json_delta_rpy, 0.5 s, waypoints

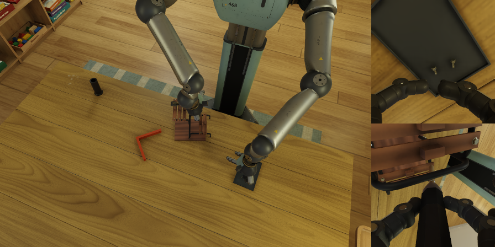R 454 -72 193, -47 4 -88, -83 -35 43, 22, tips 0 -21 144, 23 77 145, 0 18 145, -23 78 145. L 613 206 36, -1 -1 -100, 71 70 -1, 9, tips 0 14 129, 23 -102 129, 0 -12 131, -23 -96 135. Base. Camera 1106 123 1143, -50 -20 -85, -37 93 0

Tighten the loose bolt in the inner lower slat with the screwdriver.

{"right": {"position": {"x": 21.2, "y": 13.5, "z": 45.3}, "rotation": {"roll": 0.8, "pitch": -11.8, "yaw": -0.3}, "grip": 0.05, "thumb": {"thumb_x": 0.0, "thumb_y": 20.6, "thumb_z": -8.7}, "middle": {"middle_x": 0.0, "middle_y": -29.3, "middle_z": -13.9}, "ring": {"ring_x": 0.0, "ring_y": 0.6, "ring_z": 0.3}}, "left": {"position": {"x": -0.3, "y": 0.0, "z": -0.1}, "thumb": {"thumb_x": 0.0, "thumb_y": -0.5, "thumb_z": -0.1}, "index": {"index_x": 0.0, "index_y": -0.3, "index_z": -0.2}, "middle": {"middle_x": 0.0, "middle_y": -0.1, "middle_z": -0.1}, "ring": {"ring_x": 0.0, "ring_y": -3.9, "ring_z": -3.5}}, "base": {"forward": 0.1, "left": 0.0, "turn_left": 0.0}}
